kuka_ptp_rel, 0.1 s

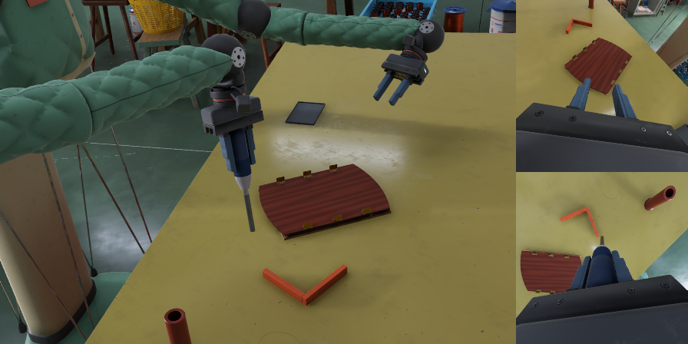R joints 80 52 -94 120 -113 91 -72, 677 -239 1048, 13 -19 -97, -63 -78 7, 36. L joints 54 23 -36 47 96 -110 74, 912 252 962, -44 -71 -55, -84 54 -3, 40. Torso joints 840. Camera 1040 -1172 1655, -28 80 -54, 96 28 -9

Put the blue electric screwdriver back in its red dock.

R: PTP_REL {A1 -0.11, A2 2.62, A3 0.66, A4 0.50, A5 1.15, A6 -0.93, A7 -1.57}
R: GRIP(0.0)
L: PTP_REL {A1 0.01, A2 -0.01, A3 -0.01, A4 -0.05, A5 -0.01, A6 0.00, A7 -0.02}
